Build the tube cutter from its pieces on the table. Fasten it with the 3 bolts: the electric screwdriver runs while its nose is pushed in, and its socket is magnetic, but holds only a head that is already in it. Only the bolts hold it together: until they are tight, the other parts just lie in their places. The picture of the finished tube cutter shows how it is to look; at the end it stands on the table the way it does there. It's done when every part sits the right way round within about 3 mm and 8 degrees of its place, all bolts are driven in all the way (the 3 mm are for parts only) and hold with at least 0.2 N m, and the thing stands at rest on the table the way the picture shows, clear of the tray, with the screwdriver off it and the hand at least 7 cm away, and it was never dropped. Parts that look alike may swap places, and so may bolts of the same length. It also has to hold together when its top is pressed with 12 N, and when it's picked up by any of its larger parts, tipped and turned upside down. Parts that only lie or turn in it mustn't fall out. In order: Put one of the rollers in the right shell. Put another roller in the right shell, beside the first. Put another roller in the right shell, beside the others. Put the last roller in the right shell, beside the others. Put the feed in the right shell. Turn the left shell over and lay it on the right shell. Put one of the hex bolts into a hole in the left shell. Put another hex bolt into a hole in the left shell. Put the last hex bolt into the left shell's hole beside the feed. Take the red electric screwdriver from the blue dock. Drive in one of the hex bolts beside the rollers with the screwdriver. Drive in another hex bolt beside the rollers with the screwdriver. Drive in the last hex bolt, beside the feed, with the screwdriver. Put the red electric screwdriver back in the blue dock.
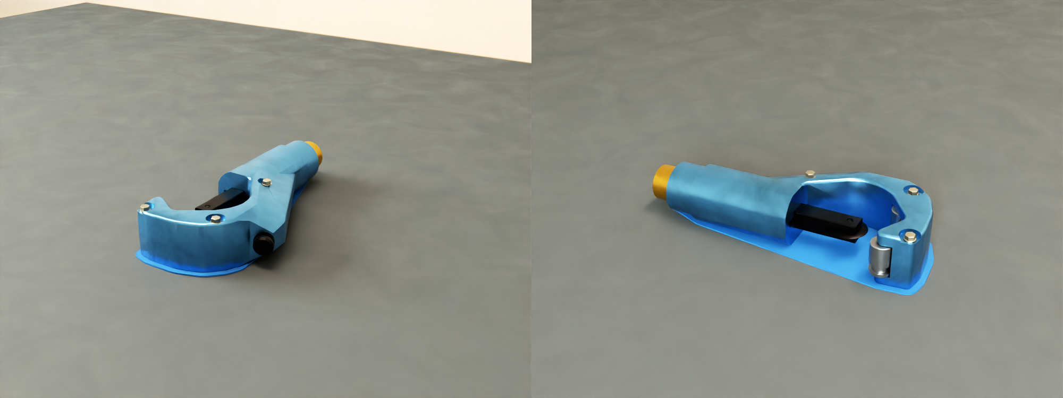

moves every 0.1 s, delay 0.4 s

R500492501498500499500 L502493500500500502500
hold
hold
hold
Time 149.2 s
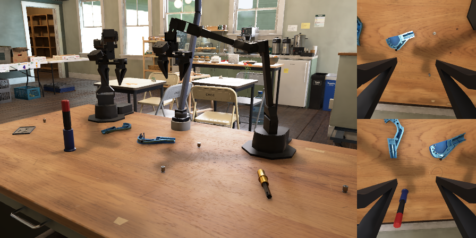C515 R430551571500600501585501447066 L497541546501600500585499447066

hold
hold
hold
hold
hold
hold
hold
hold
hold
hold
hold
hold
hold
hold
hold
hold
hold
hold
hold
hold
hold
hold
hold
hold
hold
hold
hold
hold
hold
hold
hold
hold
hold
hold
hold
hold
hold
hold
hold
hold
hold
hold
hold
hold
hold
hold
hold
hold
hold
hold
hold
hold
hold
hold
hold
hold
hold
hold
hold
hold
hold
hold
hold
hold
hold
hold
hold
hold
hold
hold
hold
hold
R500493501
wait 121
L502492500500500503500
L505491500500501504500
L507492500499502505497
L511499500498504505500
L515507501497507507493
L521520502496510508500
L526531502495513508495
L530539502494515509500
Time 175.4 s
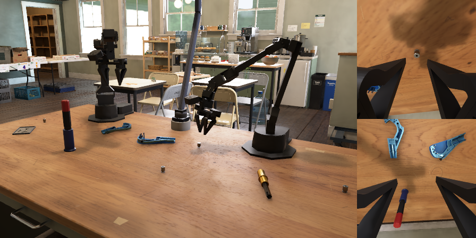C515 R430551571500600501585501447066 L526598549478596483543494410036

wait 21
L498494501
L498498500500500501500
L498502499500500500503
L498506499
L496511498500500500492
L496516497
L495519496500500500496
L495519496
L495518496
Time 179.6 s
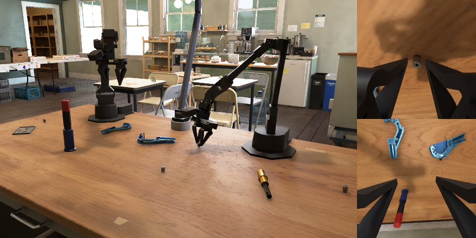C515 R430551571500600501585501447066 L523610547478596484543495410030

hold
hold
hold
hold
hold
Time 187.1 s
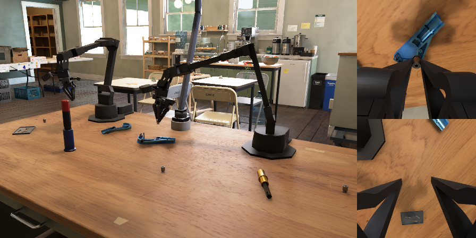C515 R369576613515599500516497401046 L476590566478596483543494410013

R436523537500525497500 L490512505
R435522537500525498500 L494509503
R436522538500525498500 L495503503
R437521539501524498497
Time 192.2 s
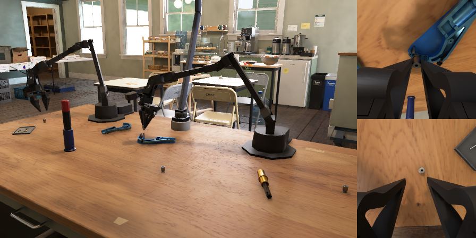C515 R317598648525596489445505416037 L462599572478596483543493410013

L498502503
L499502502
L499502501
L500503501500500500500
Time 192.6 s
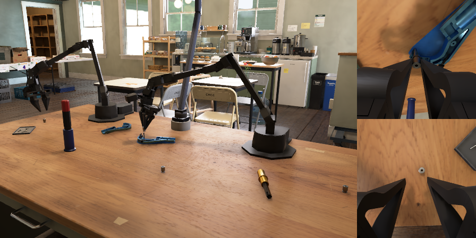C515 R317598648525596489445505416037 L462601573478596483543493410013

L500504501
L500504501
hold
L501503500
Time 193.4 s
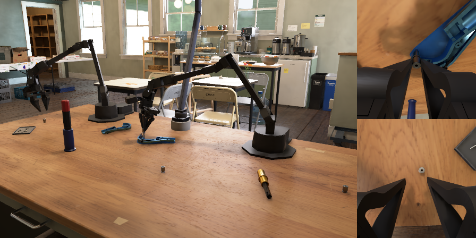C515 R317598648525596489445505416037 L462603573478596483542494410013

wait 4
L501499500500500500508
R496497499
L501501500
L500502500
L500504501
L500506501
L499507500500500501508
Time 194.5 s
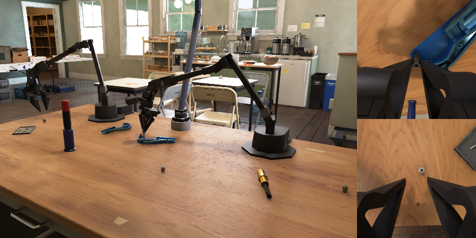C515 R317598648525596489445505416037 L462604573478596483542494410013

L499507500
L499506500
L499504500
L499502500
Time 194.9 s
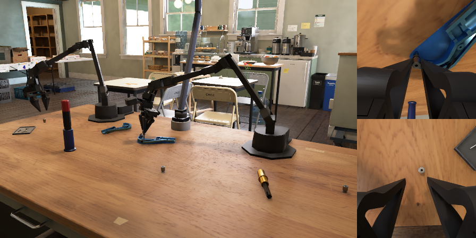C515 R317598648525596489445505416037 L462605573478596483542494410014

hold
L499499500500500501514
L499498500500500501505
hold
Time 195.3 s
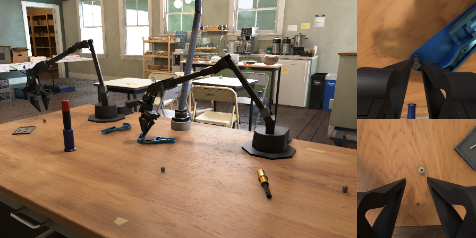C515 R317598648525596489445504416037 L462608573478596483542494410014

L499498500500501501497
hold
L499498500500501501497
L499497500500500501500
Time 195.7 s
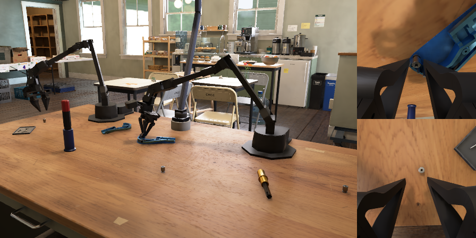C515 R317598648525596489445504416037 L462608573478596483542494410025

hold
hold
hold
hold
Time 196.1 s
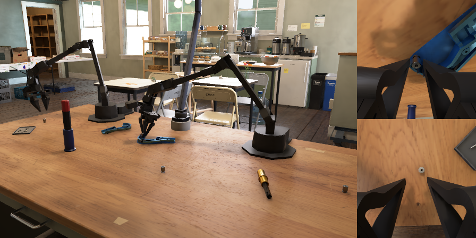C515 R317598648525596489445504416037 L462609573478596483542494409019

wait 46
L498495501
hold
hold
hold
hold
hold
hold
hold
hold
hold
hold
hold
hold
hold
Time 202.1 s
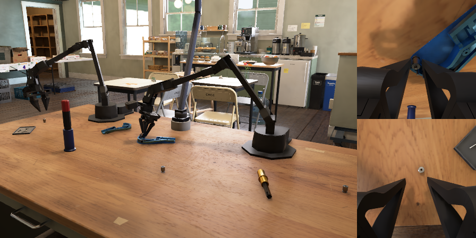C515 R316598648524596489445504416037 L462609573478596483542494409018

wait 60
R498498499
R499499499
R500502497500500500503
R501505495
R503509492499500500495
R504512490
R505514489499501501496
R505515489
R505515490
R504514492499500500500
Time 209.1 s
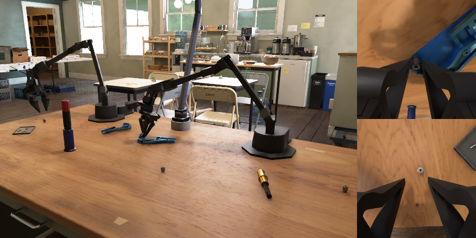C515 R317599647525596489445504416034 L462609573478596483542494409018

R504513494
R504511495
R503510496
R503508497
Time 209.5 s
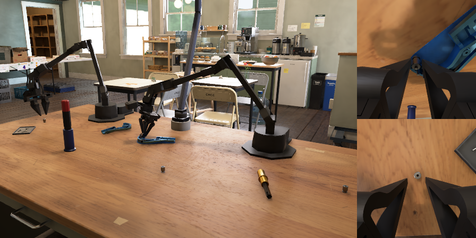C515 R318604644524596488445503417030 L462609573478596483542494409018

R502506498
R502504498
hold
hold
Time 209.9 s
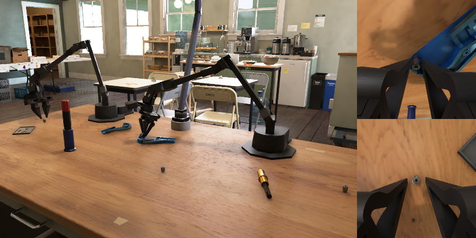C515 R319608643524596488445503417030 L462609573478596483542494409018

hold
R500500499499499501469
hold
R500500499
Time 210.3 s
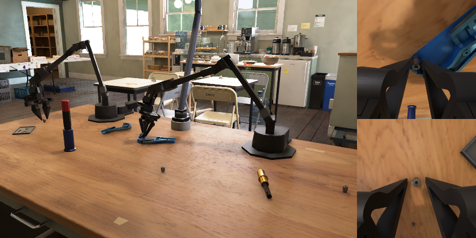C515 R319609643524596488445503417030 L462609573478596483542494409018

hold
R500500499500500500500
hold
hold
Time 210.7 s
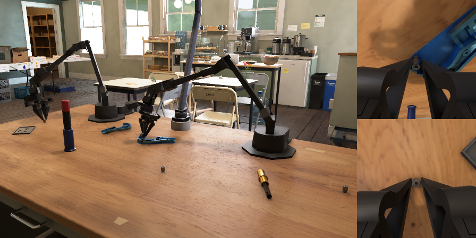C515 R319609643524596487445503416014 L462609573478596483542494409018

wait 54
R499497499500500501500 L497491501500500502500
R495490499500500503500 L495480502501500504500
R493482498499500504500 L493469502502500505500
R494476498 L494460503502500506500
R497470496499499505500 L494451503
R507467493500496505500 L494441503
R519469487500493505500 L496435503503500507504
R534474480499488504500 L499435501503499507500
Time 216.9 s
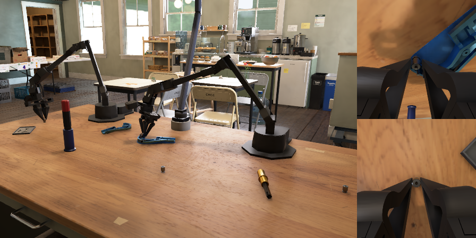C515 R320609643525596488445503417013 L462609573479596483542493409018

R547481474499485503500 L504438496502496507500
R556485470499482503500 L513447488502493506500
R561487468499481503500 L525455478501488506500
R563488468498481503500 L540465466501484505500
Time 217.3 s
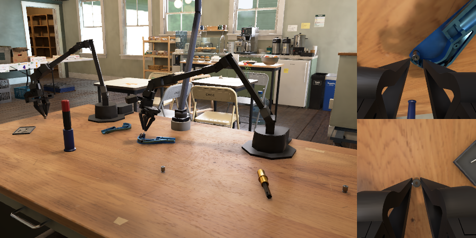C515 R323603641524597489449503414013 L463601573479596483542493410022

R564489468498481503500 L549470458501481505506
R565489468498480503500 L554473455501480506500
R565489467498480502500 L556476454501479506506
R564489467498479502500 L558479454501479506500
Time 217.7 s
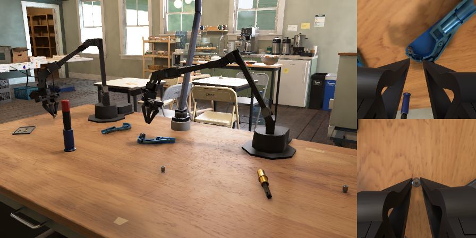C515 R340601632526596494465503406013 L468593570479596482550494413022

R563489466498479502500 L559481455500479505503
R563489463498479502500 L559482455500479505500
R564490461498479502500 L559483456500479505500
R565492462499479501500 L559485455500479505500
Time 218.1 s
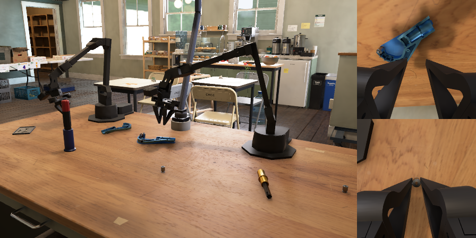C515 R360599623526597499485503401013 L485590556483596477568494427032

R565492462499479501500 L559487454500479505500
R565493462499479500500 L560490453500478504500
R566493464499479500500 L560492453500478504504
R566493464499480500500 L561495454499478503500
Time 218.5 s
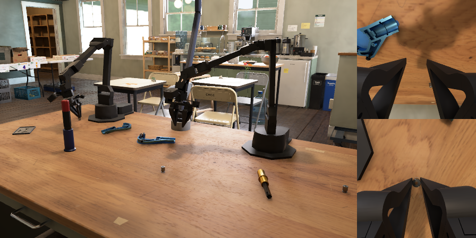C515 R379598613525597506507504400013 L504589543488596473583495445035

R566492464499480500500 L562496455499478503500
R565492464499480500500 L562496456499478502497
R565492465499479500500 L562496457500477502500
R565492465499479500500 L562496457500477502500
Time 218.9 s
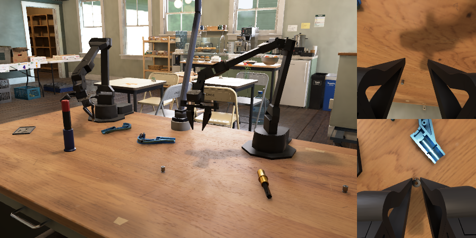C515 R399596602522597511529504404013 L523588529494595471594496466039

R565492464499480500500 L561496457500477502500
R565492465499480500500 L562496457499477502500
R566492465499480500500 L563496458499477501500
R565492466499480500500 L563498458499477501500
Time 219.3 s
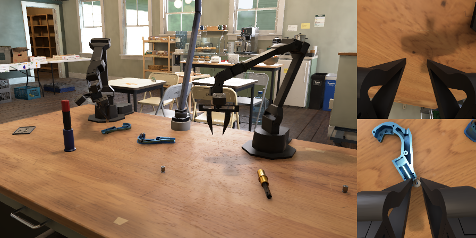C515 R418595592519597516549504413013 L542589515501595470599496488036

R562492467499481500500 L562499458499477501500
R555495471499483500500 L560501455500476501500
R545499477499486499500 L559502453500476501500
R531504484498491499500 L559504454500476501500
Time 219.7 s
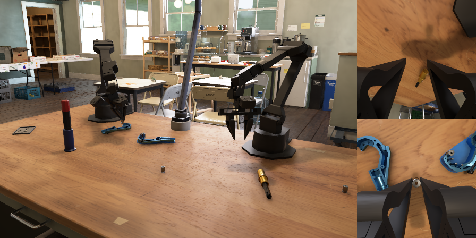C515 R438593582515597519566505425013 L561588502508595471599495512036

R519508489498495499500 L558505454499477501500
R510510494499498499500 L559505454499477501500
R506510497 L559506454499477501500
R504506497499499499500 L560506454499477500500
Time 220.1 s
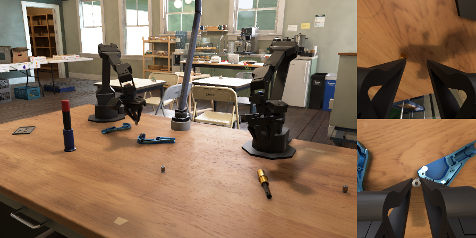C515 R454593574511597522578505438013 L580589489515596475593495535036

R504502498 L561507454498477500500
L562507453498478500500
L560508455498479500500
L555507459498481500500
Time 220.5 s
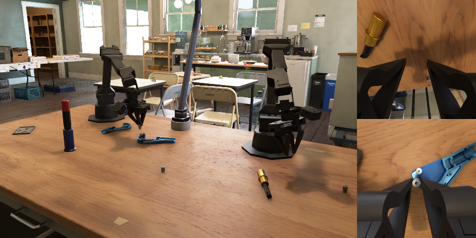C515 R457597572511597523579505439013 L598592477520596480582495557036

L546506466498483499500
L533503475498488499500
L521500483
L512497489499497500500
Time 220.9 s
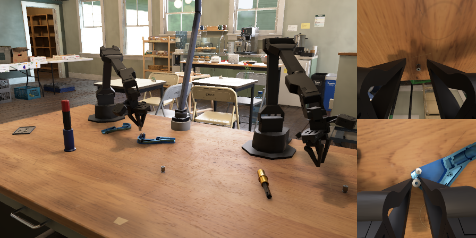C515 R457599572511597523580506440013 L616595464524596485567495574036

hold
L504496494
hold
hold
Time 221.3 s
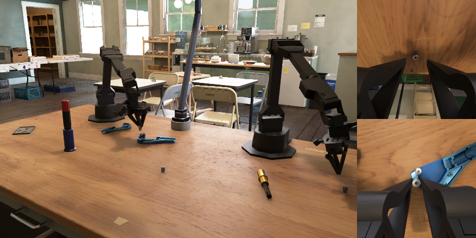C515 R457599572511597523580506440013 L625597458526596488557495582036

hold
hold
hold
hold
hold
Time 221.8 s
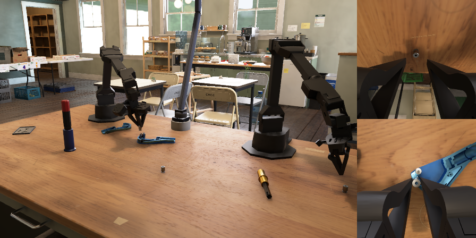C515 R457599572511597523580506440013 L626597457526596488556495583036

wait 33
R502497499
R502499500
R503501501
R503503502
R503504502
R504504501
R503504501
R503504501
R502504501
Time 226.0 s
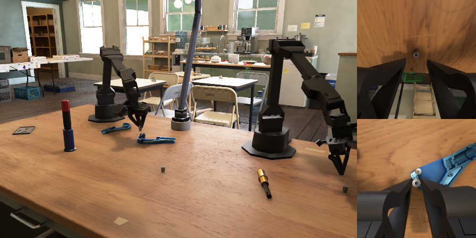C515 R457599572511597523580505440013 L626597457526596488556495583036

R502504501
R502504501
R502504501
R501503501500499500500
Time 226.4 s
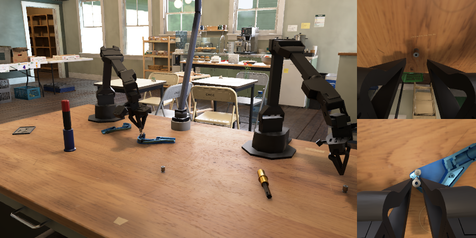C515 R457601573511597523580505440013 L626597457526596488556495583036

R500502500
hold
hold
R500500500500500500500
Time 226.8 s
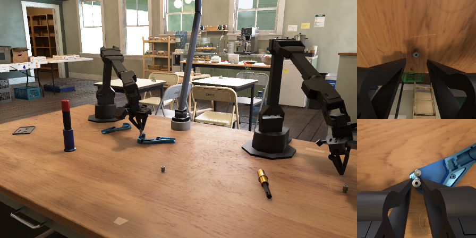C515 R458603573511597523580505440013 L626597457526596488556495583036

hold
hold
R500499500
hold
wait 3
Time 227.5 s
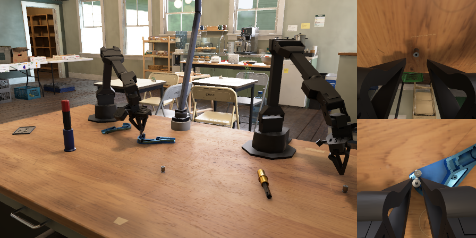C515 R458604573511597523580505440013 L627597457526596488556495583036

R500499500500500500508
R500500500
R500501500
R500502499500500500508
R500504499
R500506499499500499500
R500507499
R500507499
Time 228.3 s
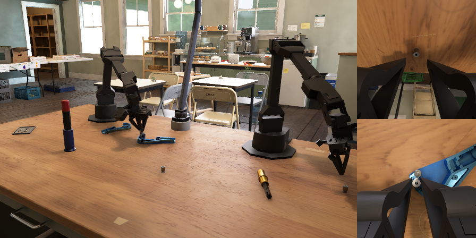C515 R458604573511597523580505440013 L627597457526596488556495583036

R500506499
R500504499
R500502499
hold
